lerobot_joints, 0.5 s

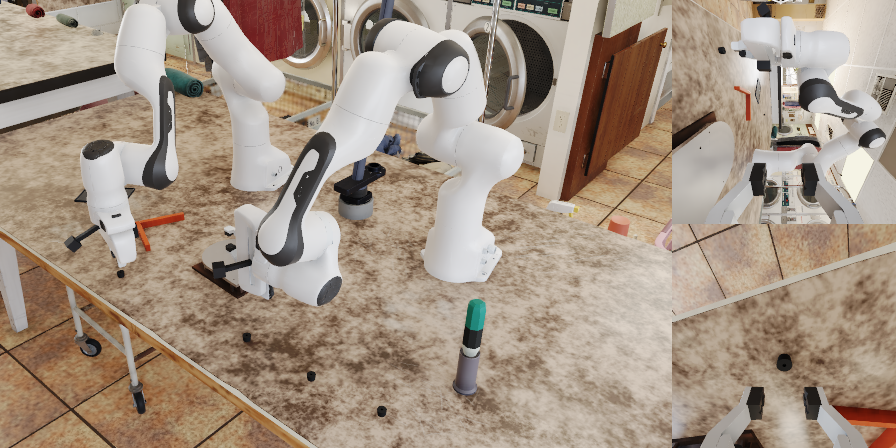R joints -4 33 16 118 -17 31 41, 630 -227 58, 0 0 -100, -29 -96 0, 34. L joints 1 28 11 131 98 81 -69, 523 64 172, 0 -100 1, 0 1 100, 30. Camera 1309 1005 924, -67 -55 -51, -64 77 2
{"right_j1.pos": -3.8, "right_j2.pos": 33.2, "right_j3.pos": 16.2, "right_j4.pos": 118.3, "right_j5.pos": -17.3, "right_j6.pos": 30.6, "right_j7.pos": 41.4, "right_grip.pos": 42, "left_j1.pos": 0.9, "left_j2.pos": 27.6, "left_j3.pos": 11.1, "left_j4.pos": 130.6, "left_j5.pos": 98.0, "left_j6.pos": 81.4, "left_j7.pos": -69.0, "left_grip.pos": 38}

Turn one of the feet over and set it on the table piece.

{"right_j1.pos": -3.7, "right_j2.pos": 33.6, "right_j3.pos": 16.0, "right_j4.pos": 118.2, "right_j5.pos": -17.4, "right_j6.pos": 30.3, "right_j7.pos": 41.4, "right_grip.pos": 42, "left_j1.pos": 1.1, "left_j2.pos": 27.6, "left_j3.pos": 11.3, "left_j4.pos": 130.6, "left_j5.pos": 98.4, "left_j6.pos": 80.9, "left_j7.pos": -68.8, "left_grip.pos": 38}
